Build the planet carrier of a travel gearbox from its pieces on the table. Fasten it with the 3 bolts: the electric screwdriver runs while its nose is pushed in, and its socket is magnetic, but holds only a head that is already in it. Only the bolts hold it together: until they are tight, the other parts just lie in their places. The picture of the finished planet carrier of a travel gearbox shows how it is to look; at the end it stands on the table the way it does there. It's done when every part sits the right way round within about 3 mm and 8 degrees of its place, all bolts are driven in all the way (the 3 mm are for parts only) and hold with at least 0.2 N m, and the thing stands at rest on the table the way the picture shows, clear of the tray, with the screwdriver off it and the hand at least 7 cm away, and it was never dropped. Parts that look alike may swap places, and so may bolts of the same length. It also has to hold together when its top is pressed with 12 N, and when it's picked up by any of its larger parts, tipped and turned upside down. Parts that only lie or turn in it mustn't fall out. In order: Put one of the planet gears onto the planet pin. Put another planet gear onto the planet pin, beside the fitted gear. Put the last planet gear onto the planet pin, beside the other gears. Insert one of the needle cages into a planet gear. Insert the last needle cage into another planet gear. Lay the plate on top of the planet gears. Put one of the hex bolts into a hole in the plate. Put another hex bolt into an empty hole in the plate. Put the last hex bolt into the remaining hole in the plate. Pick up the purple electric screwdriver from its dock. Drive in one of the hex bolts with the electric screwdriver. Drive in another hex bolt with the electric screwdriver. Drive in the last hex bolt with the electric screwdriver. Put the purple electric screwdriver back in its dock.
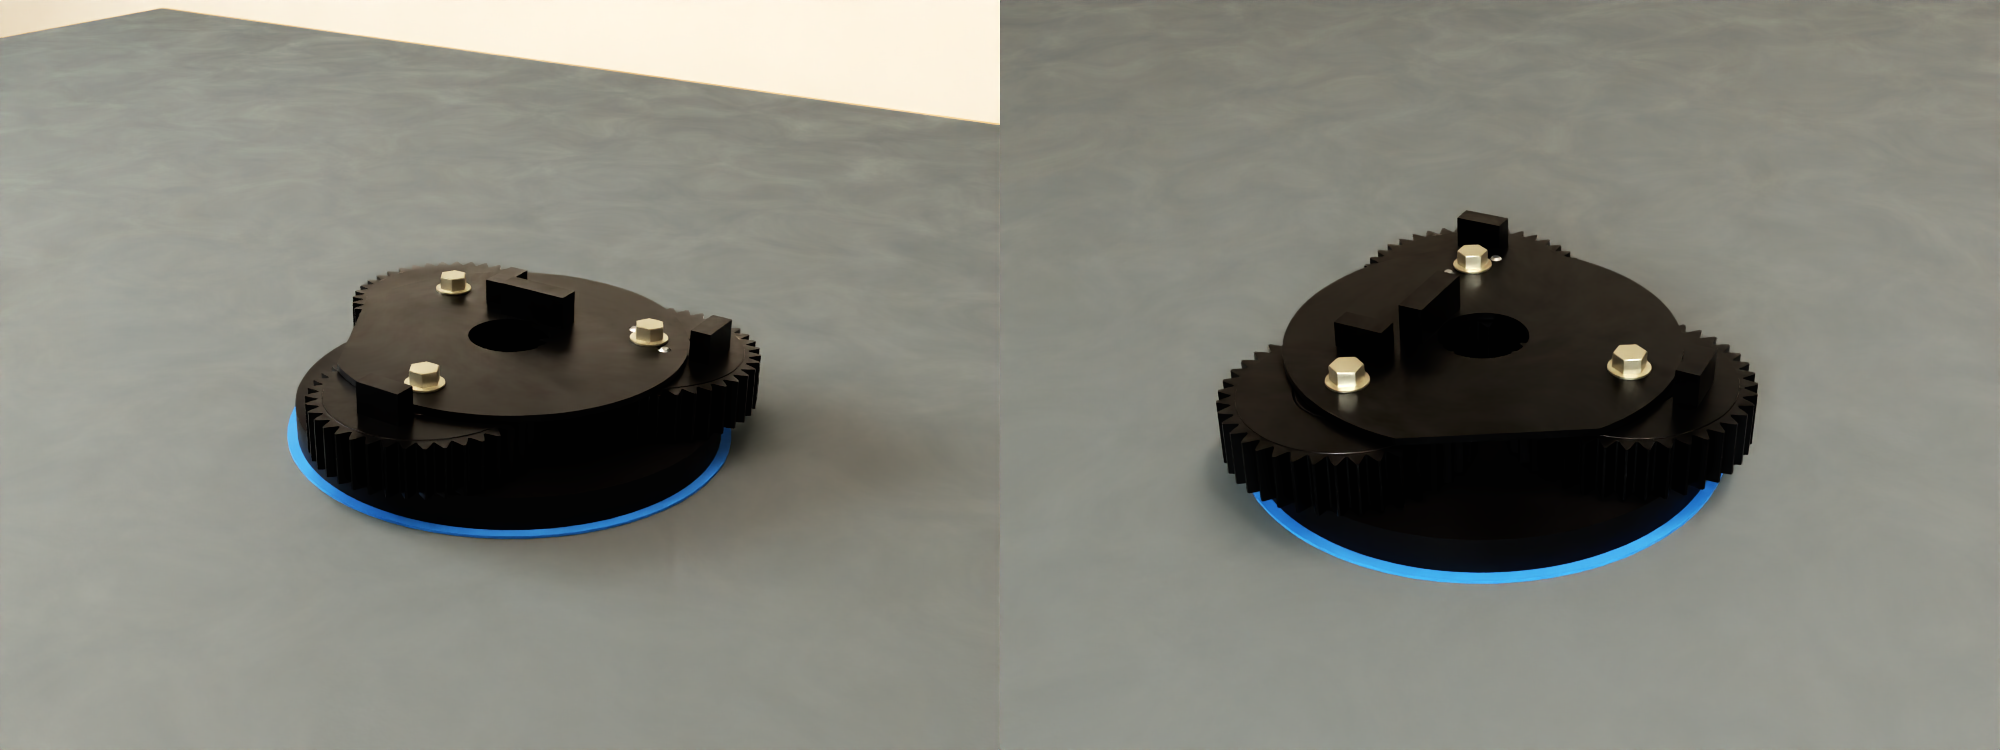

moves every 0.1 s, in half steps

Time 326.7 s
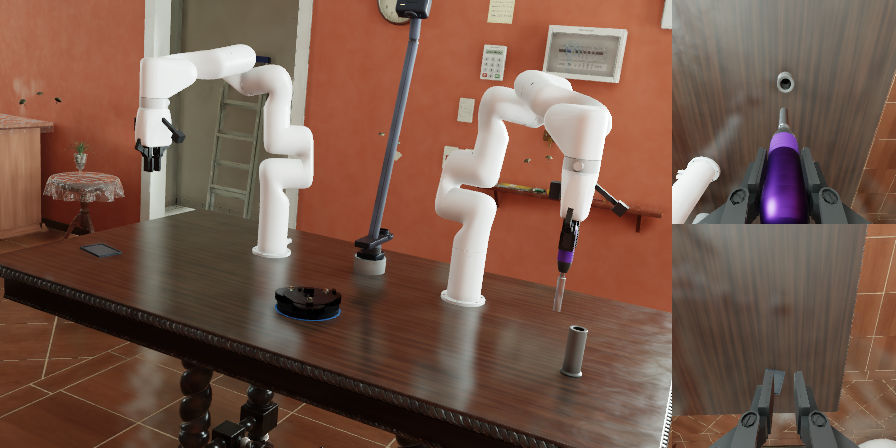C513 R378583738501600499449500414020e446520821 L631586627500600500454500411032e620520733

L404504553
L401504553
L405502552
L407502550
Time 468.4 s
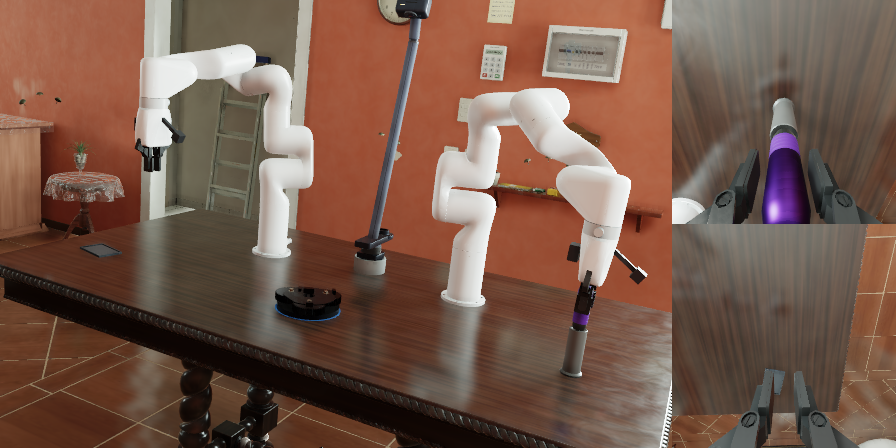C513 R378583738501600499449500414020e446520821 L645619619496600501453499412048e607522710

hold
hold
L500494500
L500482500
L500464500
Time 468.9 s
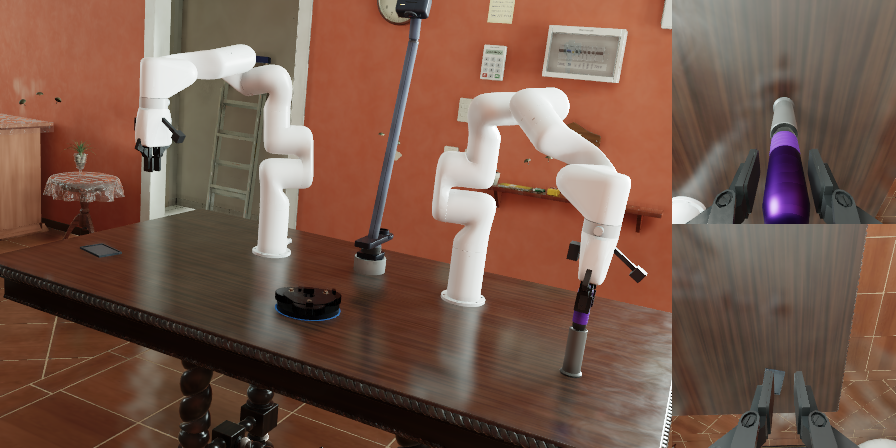C513 R378583738501600499449500414020e446520821 L645617619496600501453499412048e607521711

L501448498
L501438498
L501440498
L500448500
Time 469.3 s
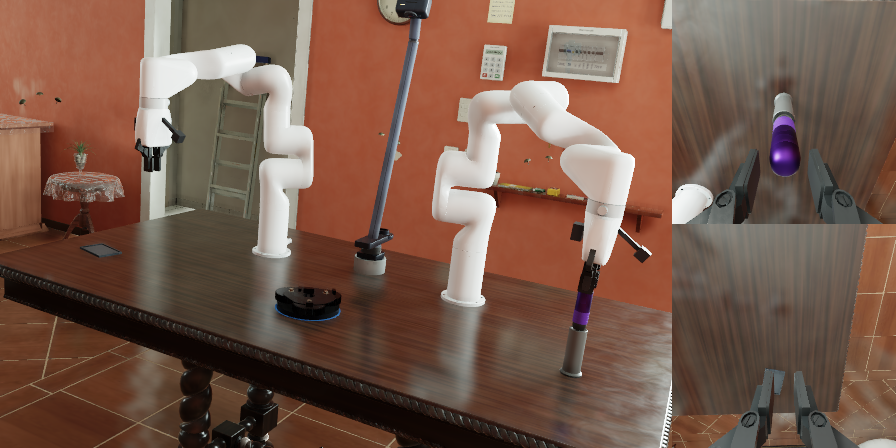C513 R378583738501600499449500414020e446520821 L645605618496600501453499412048e608520714

L500462500
L499478502
L500486500
L501492498
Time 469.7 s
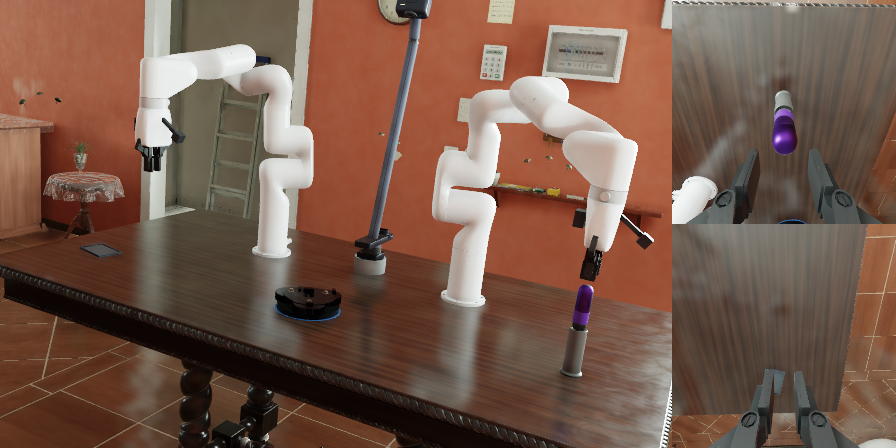C513 R378583738501600499449500414020e446520821 L645599619496600501452499412048e608520716

hold
hold
hold
hold
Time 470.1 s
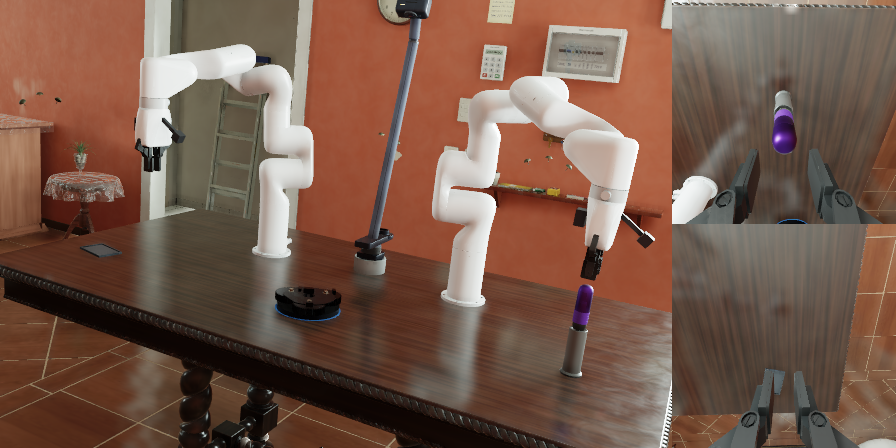C513 R378583738501600499449500414020e446520821 L645599618496600501453499412048e608520715

hold
hold
hold
hold
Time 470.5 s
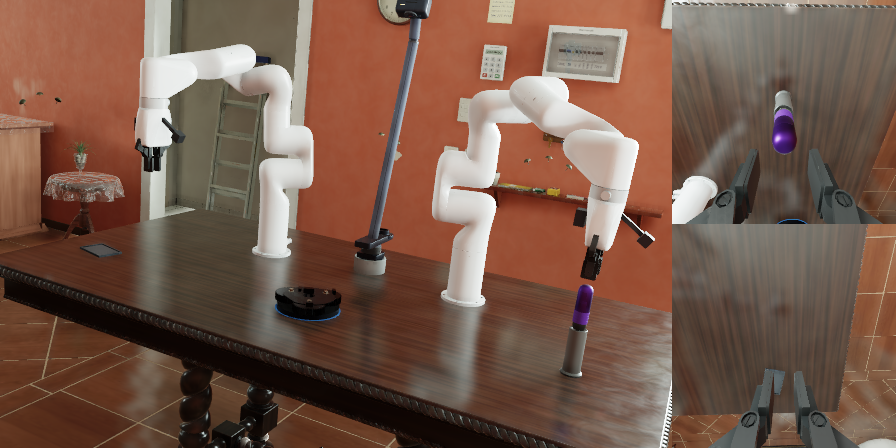C513 R378583738501600499449500414020e446520821 L645599618496600501453499412048e608520715

done
